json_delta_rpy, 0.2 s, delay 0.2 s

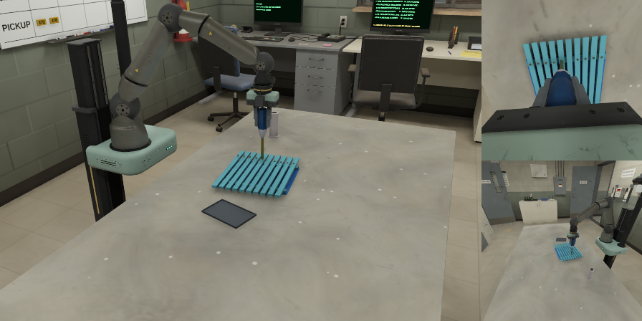R 549 155 173, 0 0 -100, 99 12 0, 33. Base. Camera 1155 -1228 725, -41 81 -42, 90 44 -2

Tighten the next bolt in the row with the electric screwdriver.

{"arm": {"position": {"x": 0.0, "y": 0.0, "z": -0.4}, "grip": 0.21}}
